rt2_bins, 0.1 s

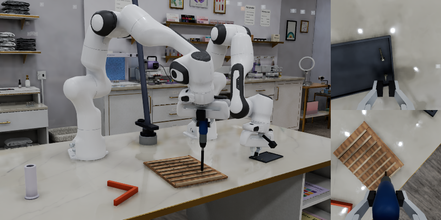R 577 -88 229, -23 27 -94, 76 65 0, 34. L 499 304 25, 0 -17 -99, -1 -99 17, 9. Camera 1574 -922 509, -82 54 -17, 55 84 1

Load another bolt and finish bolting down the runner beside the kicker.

0 128 128 128 128 128 128 254 128 128 127 127 128 129 215
